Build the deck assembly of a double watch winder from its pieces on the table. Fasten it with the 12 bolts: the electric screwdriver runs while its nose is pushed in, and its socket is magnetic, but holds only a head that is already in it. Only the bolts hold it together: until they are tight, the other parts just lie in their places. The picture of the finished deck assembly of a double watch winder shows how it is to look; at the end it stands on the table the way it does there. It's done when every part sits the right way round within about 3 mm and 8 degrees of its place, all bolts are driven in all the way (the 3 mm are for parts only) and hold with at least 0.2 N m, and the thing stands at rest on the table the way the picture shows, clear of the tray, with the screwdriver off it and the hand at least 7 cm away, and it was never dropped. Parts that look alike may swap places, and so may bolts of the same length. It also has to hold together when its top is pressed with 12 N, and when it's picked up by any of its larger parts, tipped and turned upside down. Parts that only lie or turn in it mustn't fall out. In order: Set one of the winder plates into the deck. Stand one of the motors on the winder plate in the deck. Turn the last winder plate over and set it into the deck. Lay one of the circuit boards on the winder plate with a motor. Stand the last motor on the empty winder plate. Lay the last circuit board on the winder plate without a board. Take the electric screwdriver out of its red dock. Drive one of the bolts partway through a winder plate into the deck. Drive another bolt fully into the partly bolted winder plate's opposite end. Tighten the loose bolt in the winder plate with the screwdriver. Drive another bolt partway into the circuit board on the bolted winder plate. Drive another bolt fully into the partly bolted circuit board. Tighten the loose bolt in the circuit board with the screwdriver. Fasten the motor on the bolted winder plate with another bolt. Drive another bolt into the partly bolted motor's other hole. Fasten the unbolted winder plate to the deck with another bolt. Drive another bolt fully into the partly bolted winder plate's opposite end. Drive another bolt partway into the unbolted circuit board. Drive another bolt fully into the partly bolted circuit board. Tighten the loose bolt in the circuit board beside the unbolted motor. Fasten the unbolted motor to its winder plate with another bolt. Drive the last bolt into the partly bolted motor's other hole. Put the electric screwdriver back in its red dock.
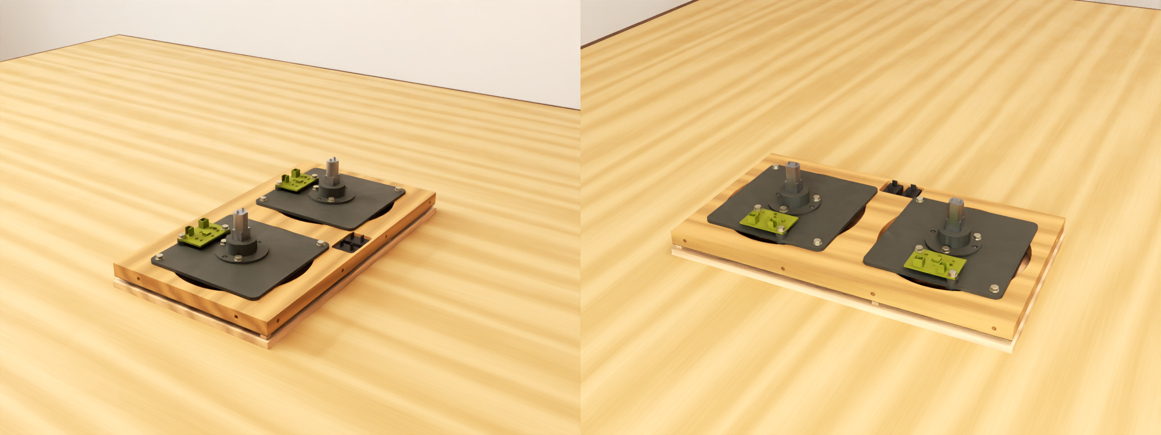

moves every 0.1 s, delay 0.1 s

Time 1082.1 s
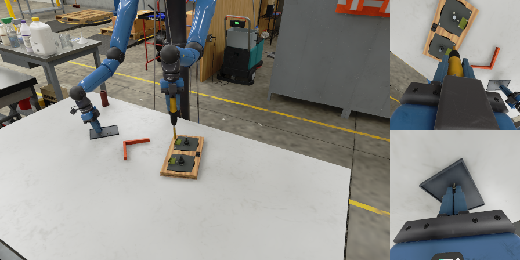C534 R373697538527596500502500600006e390616607 L478639495502599486401500484031e499600578

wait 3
R500499500500500500505
hold
hold
R500500501
hold
hold
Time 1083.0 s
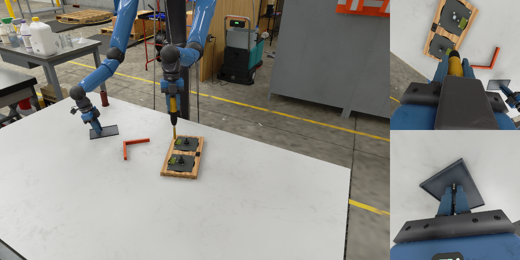C534 R373697538527596500502500600011e390616607 L478639495502599486401500484031e499600578

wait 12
R500499500
R500491500501505501500
R500482501503511501500
R499485501506523502500
R497494501510535504500
R497499501511541504500
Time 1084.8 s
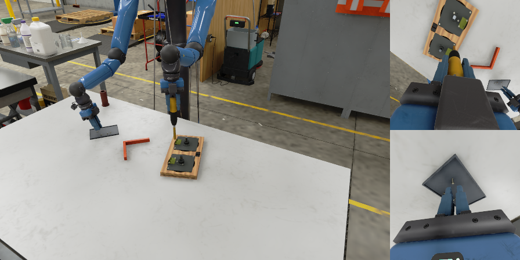C534 R373692538525597499521495598011e391617609 L478639495502599486401500484031e499600578

R497499501510543504503
R497500502510544505500
R497500502510544505500
R496499501508544505500
R496499501507544505503
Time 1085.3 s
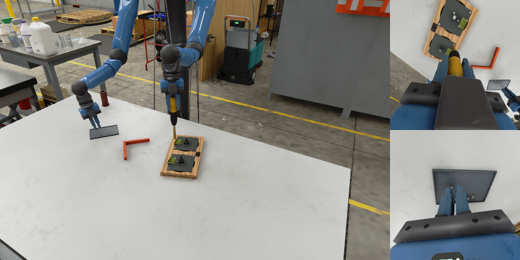C534 R371692539517599502586485549011e393618610 L478639495502599486401500484031e499600578

R497500502507544505496
R497499501506544505500
R497499500505544505496
R496499501504544506500
R496499501503544506500
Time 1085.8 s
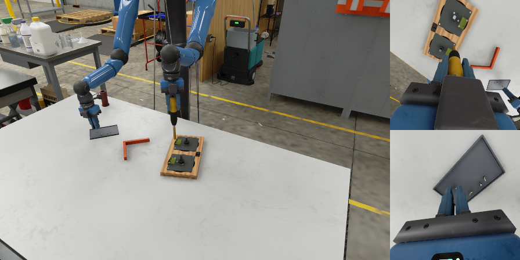C534 R369692539509600503594493466010e394619610 L478639495502599486401500484031e499600578

R497499502502544506500
R497499502501545506500
R497500501501545506503
R497500501500544506500
R497499501499544506500
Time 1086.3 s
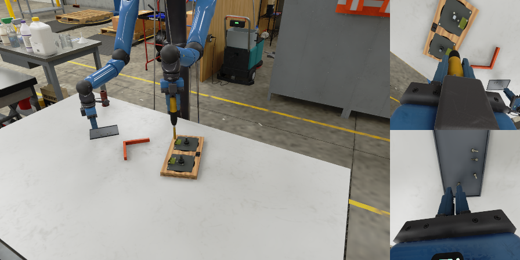C534 R367692539499600503536503407010e396619611 L478639495502599486401500484031e499600578

R497499501498543506500
R497499501498540506496
R498502501498530504500
R499505500499518503500
R500504500500509501505
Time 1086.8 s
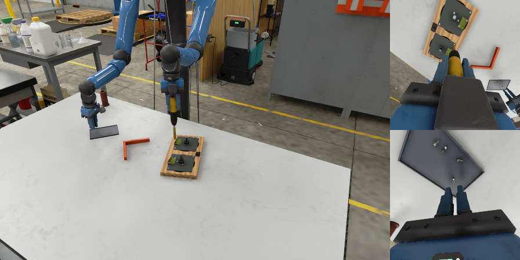C534 R365693540491600504460500408013e397620611 L478639495502599486401500484031e499600578

R500501500
hold
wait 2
R500500501
hold
hold
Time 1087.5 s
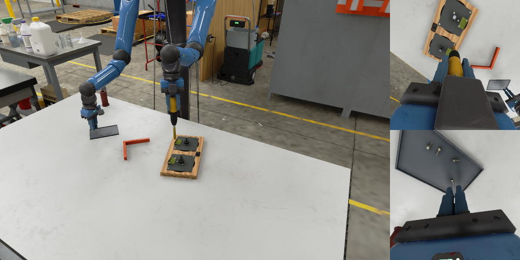C534 R365693540491599505456500410008e397620611 L478639495502599486401500484031e499600578

hold
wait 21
R500503501
R500506501
R500506501
R500505501
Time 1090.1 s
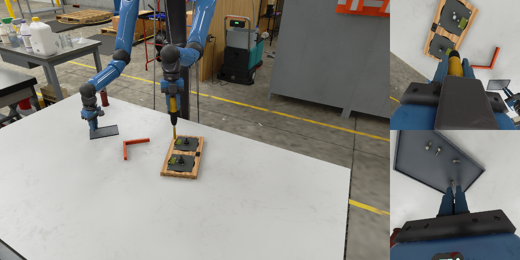C534 R365695540491599505456500410008e397619611 L478639495502599486401500484031e499600578

R500504501
R500504501
R500503500
R500502500
R501502500
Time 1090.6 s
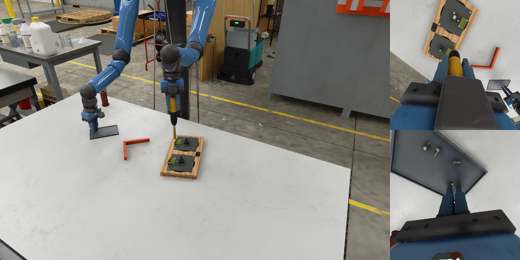C534 R365698540491599505456500410008e396619610 L478639495502599486401500484031e499600578

hold
hold
R500500501500500501492
hold
hold
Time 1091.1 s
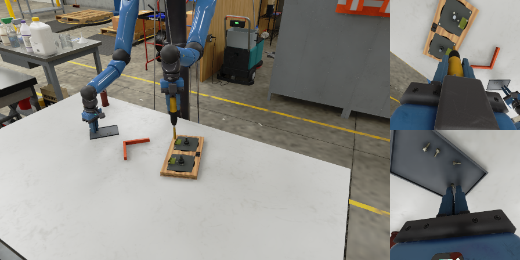C534 R366698540490599505456500410008e397619610 L478639495502599486401500484031e499600578

hold
hold
hold
hold
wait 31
R500499500 L499499501500500501500
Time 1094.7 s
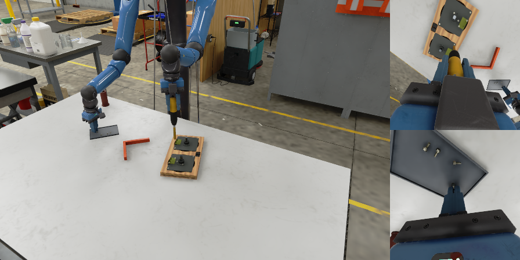C534 R366698540490599505456500410002e397619610 L478639495502599486401500484031e499600578

R502491501499500499500 L493500510500501504500
R505481502499499497500 L485501522499503507500
R517483505499496491500 L477503534499505510500
R533491507499493483500 L471503540500506512500
R542497508498492479500 L470503542500506513500
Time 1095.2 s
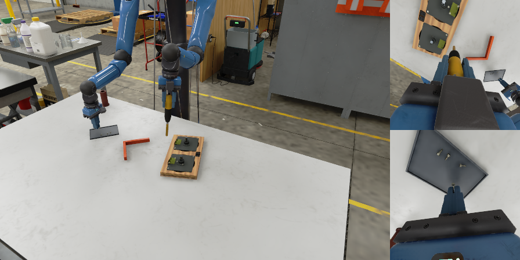C534 R371692541500600503460503408002e398621613 L470640506489598485401488489031e500607585

R543498506496491478500 L470504542500506514500
R544499507495491477500 L470504542500507514500
R544498508495492477500 L470504542500507513500
R544498507494492478500 L470503542500506513500
R543498506492492478500 L471503541500506513500
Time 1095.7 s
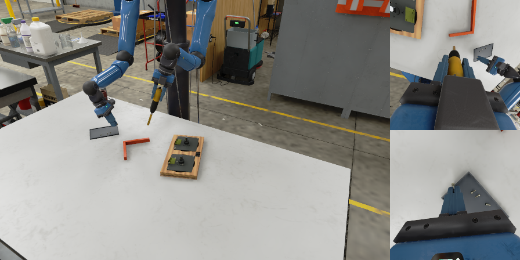C534 R395692545540592499478508403002e399624619 L454642529463592488407463501031e502620602

R542498507492493479500 L474506533500505511500
R539498506492494480500 L478510523500503508500
R528502504494496485500 L483512512500502505500
R514506502497498492500 L489512504
R506505501498500497500 L493510501
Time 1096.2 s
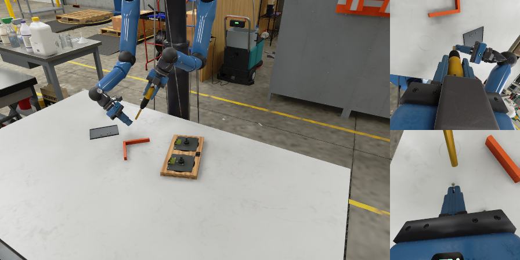C534 R414692548568573494491501400002e401625623 L441647542449586490414450507031e505625615

R502502500499500499500 L495507500
L497505501
L498503501
L498502501
L498502501
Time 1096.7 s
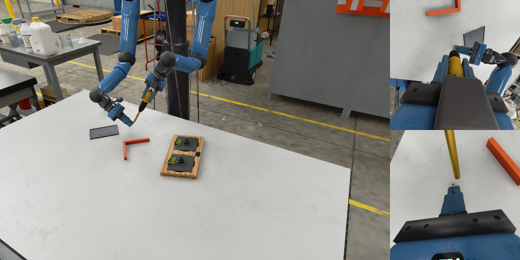C534 R415693548569572494491500400002e401625623 L439651542449586490414450507031e505625616

L498501501
L498500501500500501500
hold
hold
hold
hold
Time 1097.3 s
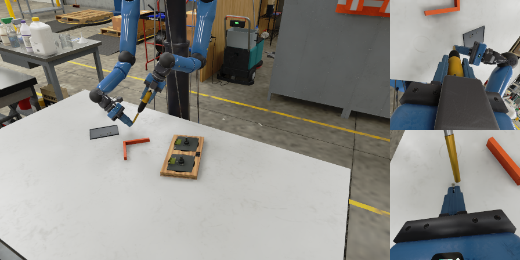C534 R415693548569572494491500400002e401625623 L438652542449585490414449507031e504626616

L500499500
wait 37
L501499502
L501500506
L501501509
L500501507
R500499501 L499501503
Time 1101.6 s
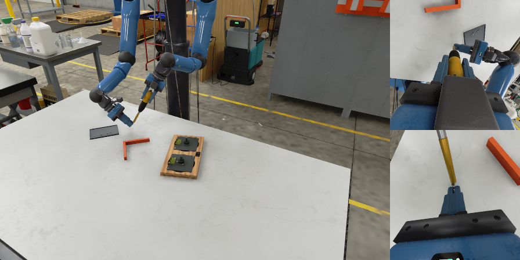C534 R415693548569572494491500400002e401625623 L438653545449585490414449507031e505626618

L499501501
L499501500
L500500501
L500500502
L501501501
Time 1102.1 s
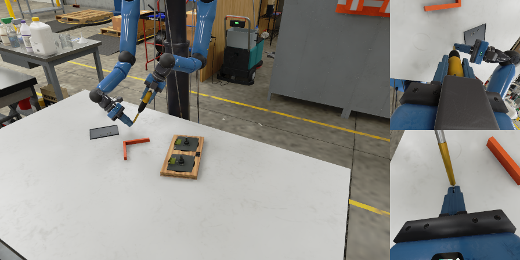C534 R415693548569572494491500400002e401625623 L438654545449585490414449507031e505626618

L501501499
L500500498
L498499497
L497499499
L497499501
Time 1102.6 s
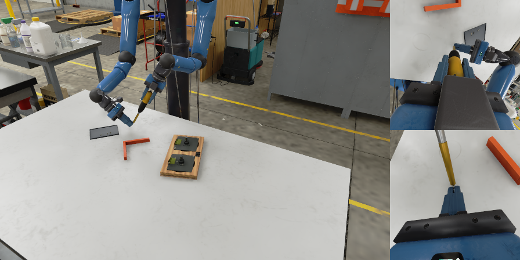C534 R415693548569572493491500400002e401625623 L438654544449585491414449507031e505626617

L499499503
L500500503
L501501502
R501499500501499499500 L501501500
R500499500504493499500 L500501500
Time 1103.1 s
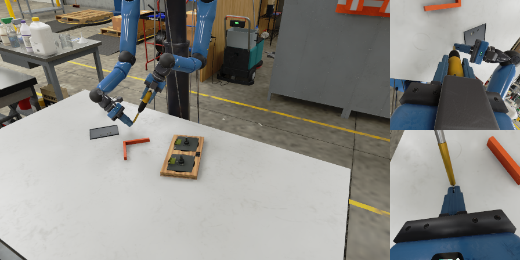C534 R415693548569572494491500400002e401625623 L438654545449585490414449507031e505626618

R500499500507488499500
R500499499508486499500 L499500500
R500498500507488499500 L499500499
R500498500500499500500
R501498501493511500500
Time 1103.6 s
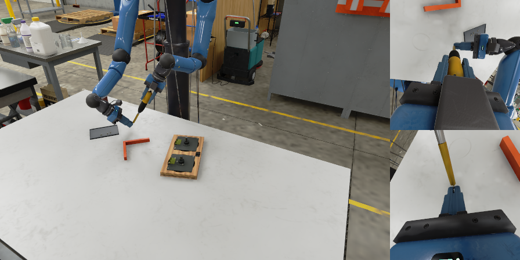C534 R415693548569571513509510401002e397619610 L438654545448585490414449507031e505626618

R501498502490516500500 L499499502
R500497502490517500500
R500498501490517500500
R501499500490517500500
R501499499490517500500 L500500500
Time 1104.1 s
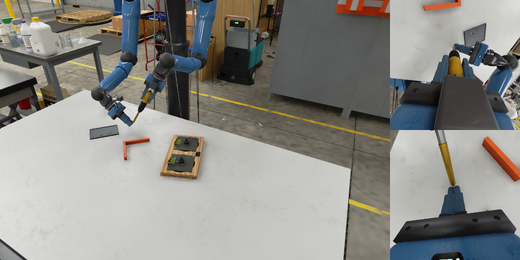C534 R415693549567572482481493402001e402627628 L438654545449585491414449507031e505626618

R501499500491516500500 L500500501
R500499500490516500500
R500499500490517501500
R500499501490517501500
R501499501490516501500
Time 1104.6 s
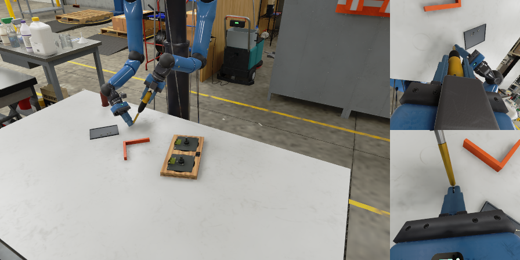C534 R415693548555567450452476416002e409631647 L438654545449585490414449507031e505626618

R500499500490516501500
R500498500490516500500 L499500501
R501499500490516500500
R501499500490516501500
R501498500490516501500 L500500501
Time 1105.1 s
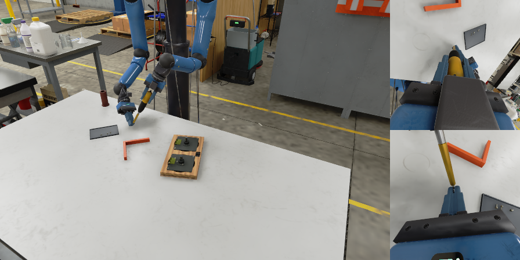C534 R415693548532554422428460443002e415630665 L438654545449586490414450507031e505626618

R501498500491514500500
R501499500494508500500 L500500501
R500500501498503500500
hold
hold
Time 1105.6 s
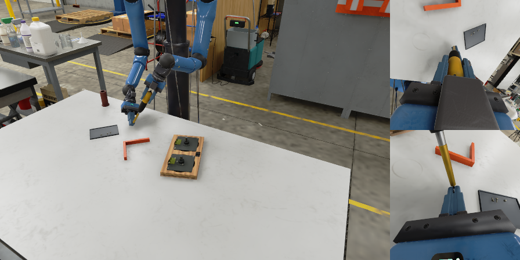C534 R415693549520547414421456457002e414629670 L438654545449585490414449507031e505627619

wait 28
R500500500500500500514
R500500500500500500507
hold
hold
hold
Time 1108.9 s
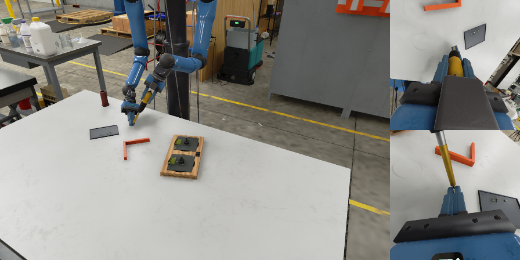C534 R415693549520547414421456457008e414629670 L438654545449585490414449507031e505626618

hold
R500500500
R500501500
R498503500
R497504500
R497505501
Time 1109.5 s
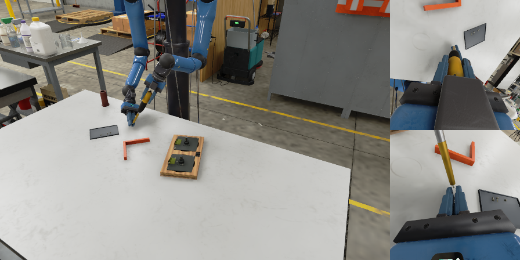C534 R414694548520547414421456457008e414629669 L438654545449585490414449507031e505626618

R497505501
R497504501
hold
hold
hold
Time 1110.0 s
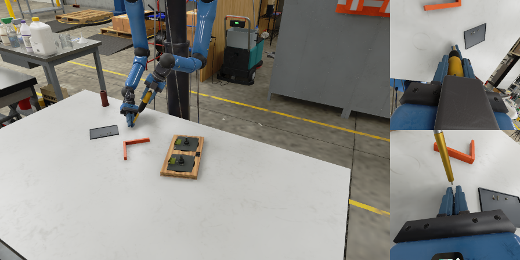C534 R414695549521546414421456457008e415629668 L438654546449585490414449507031e505626618

hold
hold
hold
hold
hold
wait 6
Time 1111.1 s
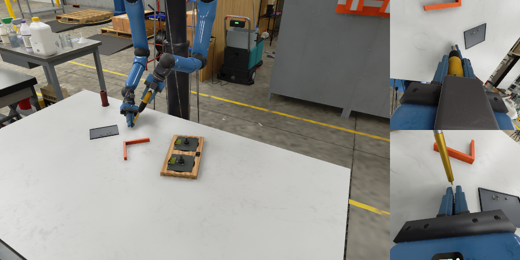C534 R414695549521546414421456457008e414629668 L438654545449585490414449507031e505626618

hold
hold
hold
hold
hold
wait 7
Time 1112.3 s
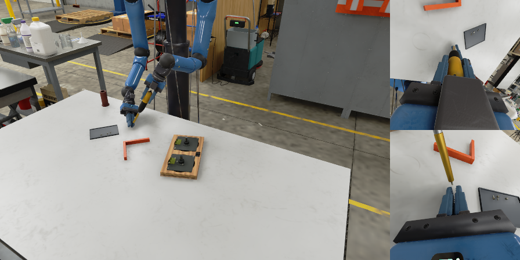C534 R414695549521546414421456457008e414629668 L438654545449585490414449507031e505626618

hold
hold
hold
hold
hold
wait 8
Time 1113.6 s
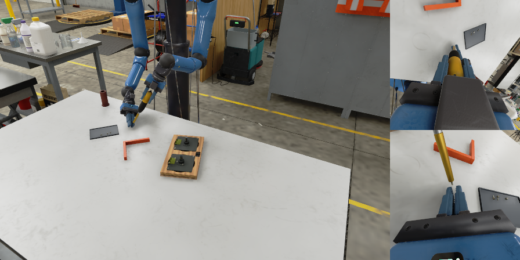C534 R414695549521546414421456457008e414629668 L438654545449585490414449507031e505626618

hold
hold
hold
hold
hold
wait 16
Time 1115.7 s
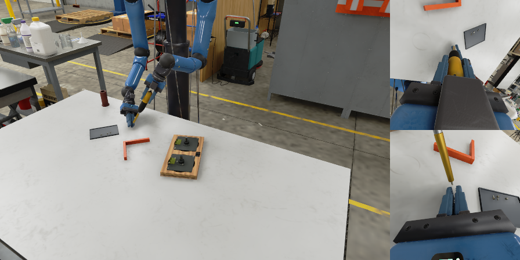C534 R413695549521546414421456457008e414629668 L438654545449585490414449507031e505626618

hold
hold
hold
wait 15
R498499506 L504494499
R495492515 L511485497500499499500
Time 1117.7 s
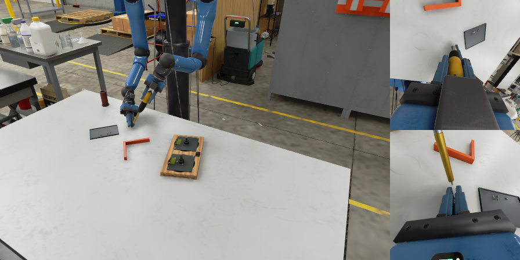C534 R413695549521547414421456457007e415629669 L438654545449585490414449507031e505627618

R499483514501499500500 L522482488500498495500
R509476504502498499500 L534487476501495490500
R522479492504497498500 L541493468501493487500
R536491483506495497500 L543496464500493486500
R545499478507493496500 L542495464500493485500
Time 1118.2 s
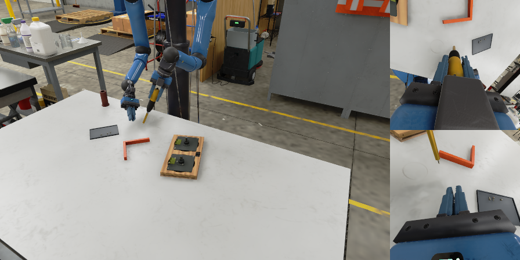C534 R417687552524550416422459453008e415628674 L452648536461591488408461501031e505624611

R547502478508492495500 L541494465501493485500
R547502479509492495500 L540493468501493486500
R547501480509493495500 L539492471500493486500
R547500482509493495500 L534493476500494488500
R547499481509492495500 L525494482500496492500
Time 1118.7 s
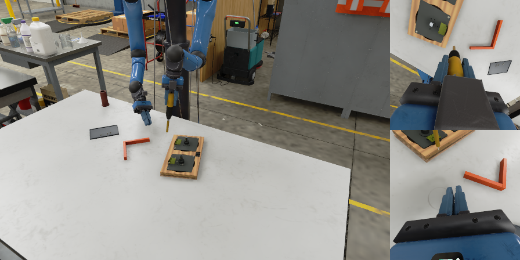C534 R442687540538559429426473438008e411631658 L474645518490599486401488488031e504617597

R547498480508492495500 L517496488500497494500
R548499479508492495500 L511497492500498496500
R548500480509492495500 L507498495500499497500
R546499481508493496500 L506500496
R538498485507494496500 L503502498
